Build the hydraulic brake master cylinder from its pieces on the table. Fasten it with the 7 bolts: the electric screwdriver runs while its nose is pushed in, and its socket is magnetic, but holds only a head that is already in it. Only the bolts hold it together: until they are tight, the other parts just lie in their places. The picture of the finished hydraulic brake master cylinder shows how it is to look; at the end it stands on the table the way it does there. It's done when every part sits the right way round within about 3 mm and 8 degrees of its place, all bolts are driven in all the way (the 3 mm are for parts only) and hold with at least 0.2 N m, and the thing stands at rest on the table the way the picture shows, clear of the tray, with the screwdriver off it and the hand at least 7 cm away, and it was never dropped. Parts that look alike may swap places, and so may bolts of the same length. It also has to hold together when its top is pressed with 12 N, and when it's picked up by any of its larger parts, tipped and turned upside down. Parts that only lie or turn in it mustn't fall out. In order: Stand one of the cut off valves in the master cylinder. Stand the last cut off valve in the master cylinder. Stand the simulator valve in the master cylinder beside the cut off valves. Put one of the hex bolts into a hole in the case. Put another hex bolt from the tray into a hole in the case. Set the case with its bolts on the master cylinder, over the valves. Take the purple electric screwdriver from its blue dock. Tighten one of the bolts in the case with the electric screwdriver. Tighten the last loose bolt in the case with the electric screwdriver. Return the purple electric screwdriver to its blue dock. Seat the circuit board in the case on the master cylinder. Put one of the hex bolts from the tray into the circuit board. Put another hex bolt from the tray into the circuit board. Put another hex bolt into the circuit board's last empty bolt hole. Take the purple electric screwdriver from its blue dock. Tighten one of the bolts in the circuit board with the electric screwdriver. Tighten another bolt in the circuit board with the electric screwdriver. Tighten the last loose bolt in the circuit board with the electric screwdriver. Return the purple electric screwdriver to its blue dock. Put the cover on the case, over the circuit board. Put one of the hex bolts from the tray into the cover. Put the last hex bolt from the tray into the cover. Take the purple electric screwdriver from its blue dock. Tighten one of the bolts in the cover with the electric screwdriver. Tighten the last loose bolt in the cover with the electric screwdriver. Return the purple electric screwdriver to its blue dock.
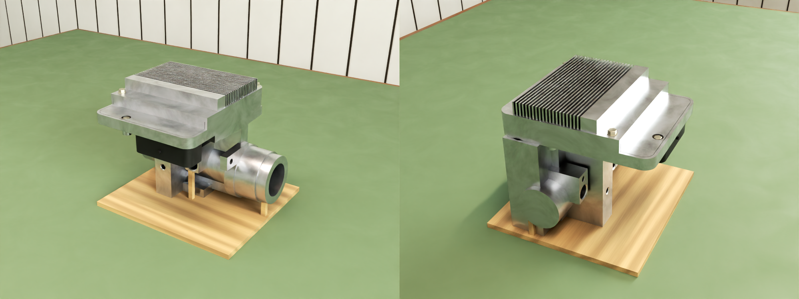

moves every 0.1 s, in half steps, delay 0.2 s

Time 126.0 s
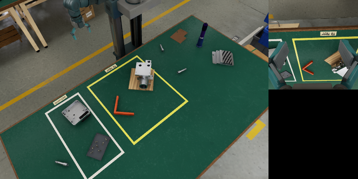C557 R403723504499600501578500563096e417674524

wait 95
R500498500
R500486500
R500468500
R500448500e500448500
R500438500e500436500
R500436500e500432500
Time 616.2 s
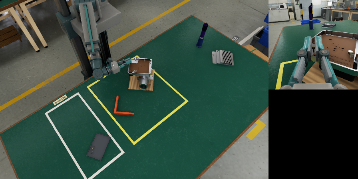C557 R478758476590486541541501409006e423754475

R500508498
hold
R500504498
hold
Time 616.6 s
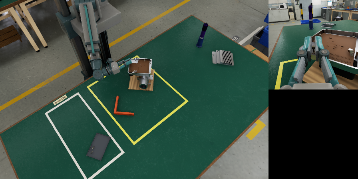C557 R478759476590486541541501409006e423755475

R500502498
hold
R500502500
hold
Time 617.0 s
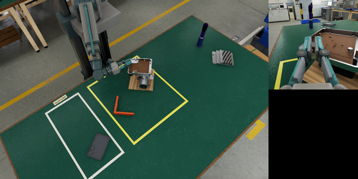C557 R478760475590486541541501409006e423755474

hold
hold
hold
hold
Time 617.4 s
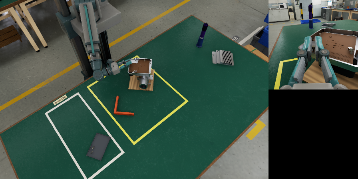C557 R478760475590486541541501409006e423756474

R500500500500500500514
R500500500500500500506
hold
hold
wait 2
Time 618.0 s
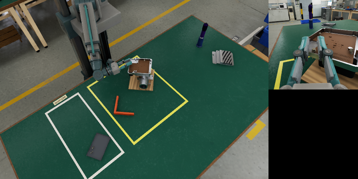C557 R478760475590486541541501409014e423756474

hold
hold
hold
hold
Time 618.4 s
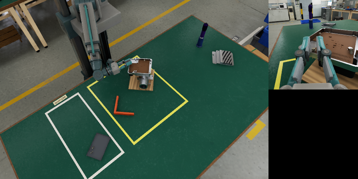C557 R478760475590486541541501409012e423756474

hold
hold
hold
hold
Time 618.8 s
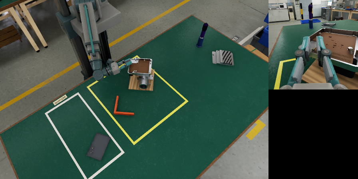C557 R478760475590486541541501409012e423756474

hold
hold
hold
hold
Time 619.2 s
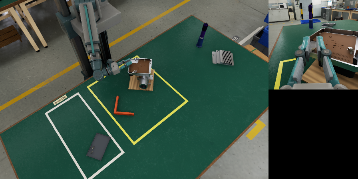C557 R478760475590486541541501409012e423756474

hold
hold
hold
hold
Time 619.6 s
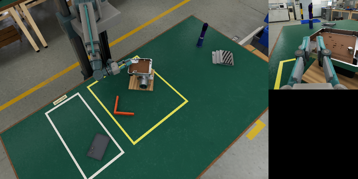C557 R478760475590486541541501409012e423756474

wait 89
R500498500
R500490500
R500478500
R500460502
R500444502
R500430502
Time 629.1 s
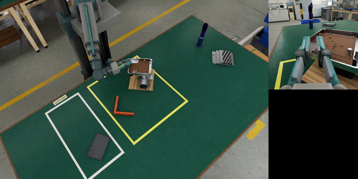C557 R478759475590486541541501409012e423754475

R500424498
R500434498
R500450498
R500470500
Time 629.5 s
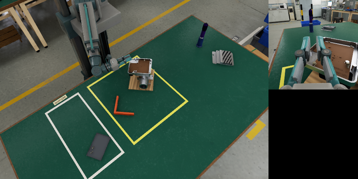C557 R478750476590486541541501409012e422746475

hold
R500494500
hold
hold
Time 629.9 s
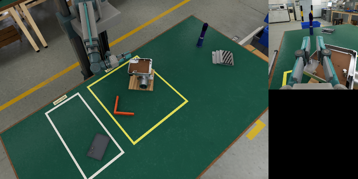C557 R478742475590486541541501409012e422741476

hold
B500503500
B500514500
B500528500
B500538500
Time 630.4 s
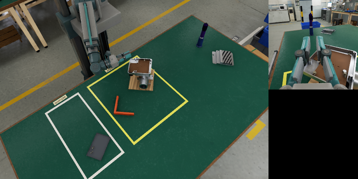C557 R478742475590486541541501409012e423740476

B500537500
B500524500
hold
hold
